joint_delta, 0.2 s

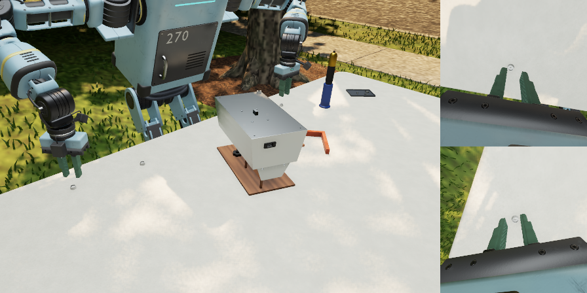R joints 84 99 -100 111 80 -55 -119, 271 -548 46, 0 1 -100, 72 69 0, 26. L joints 85 82 -96 134 64 -70 57, 293 352 67, -1 0 -100, 0 -100 0, 25. Torso joints 451. Base. Camera 1162 -786 620, -64 58 -51, 66 75 1

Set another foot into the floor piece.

L479493490484474520501500 B500500500
